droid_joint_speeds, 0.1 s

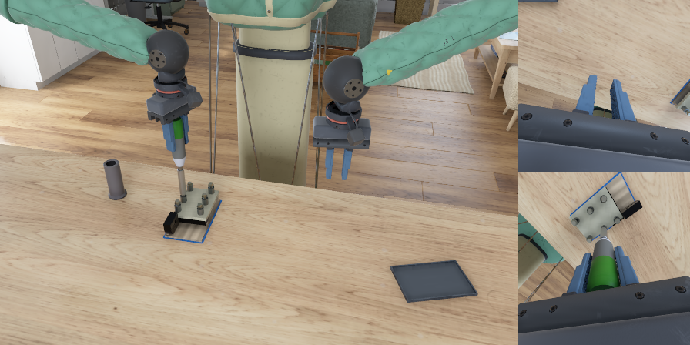R joints 77 39 -104 121 -111 77 16, 579 -68 201, 0 0 -100, 94 -34 0, 32. L joints 84 61 -114 122 70 -67 -105, 588 295 181, 0 0 -100, 15 -99 0, 22. Torso joints 854. Base. Camera 1413 334 721, -81 -21 -55, -24 97 0

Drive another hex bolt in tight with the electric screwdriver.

[-0.02, -0.01, -0.01, -0.02, -0.02, -0.01, -0.01, 1.00, 0.00, 0.00, 0.00, 0.00, 0.00, 0.00, 0.00, 0.80, -0.001, 0.000, 0.000, 0.00]
